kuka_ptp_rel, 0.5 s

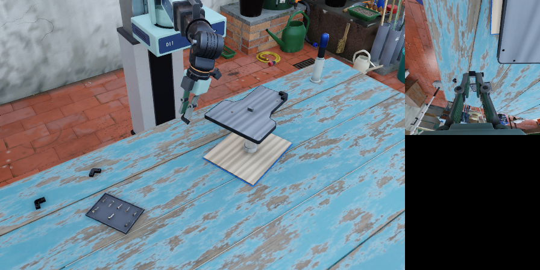R joints 19 93 52 52 -18 -92 -123, 562 -244 205, -10 -29 -95, 96 21 -16, 12. Torso joints 665. Base. Camera 1348 -706 878, -63 42 -65, 55 83 0

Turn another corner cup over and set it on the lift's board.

PTP_REL {A1 -10.18, A2 -0.46, A3 -21.9, A4 -22.0, A5 -16.34, A6 9.18, A7 11.10}
GRIP(0.0)
